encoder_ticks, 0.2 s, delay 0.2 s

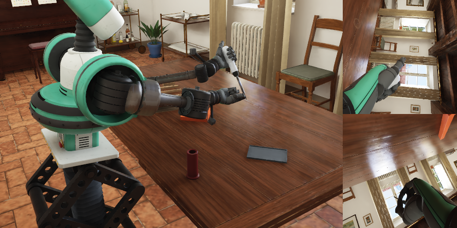R joints 78 2 -99 56 -16 -59 -14, 729 -4 157, 81 -55 23, 58 65 -49, 0, tips 18 41 106, 19 53 107, 7 45 63, -10 43 56, -22 41 51. L joints 60 16 -51 73 126 48 40, 756 104 359, 73 -35 58, -61 -71 35, 0, tips 69 -94 79, 21 -34 76, 5 -28 65, -11 -27 61, -26 -30 66. Torso joints 236. Base. Camera -230 -1033 706, 44 79 -41, 86 -50 -4
2930,2071,925,2682,1871,1372,1886,0,18,41,106,19,53,107,7,45,63,-10,43,56,-22,41,51,2731,2229,1472,2874,3483,2589,2507,0,69,-94,79,21,-34,76,5,-28,65,-11,-27,61,-26,-30,66,236,0,0,2048

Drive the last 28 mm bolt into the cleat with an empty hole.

2930,2067,926,2674,1870,1375,1886,0,20,55,97,22,38,96,7,45,63,-10,43,57,-22,42,52,2731,2227,1473,2872,3483,2590,2507,0,64,-95,80,21,-34,70,5,-31,59,-11,-28,57,-27,-32,63,236,0,0,2048
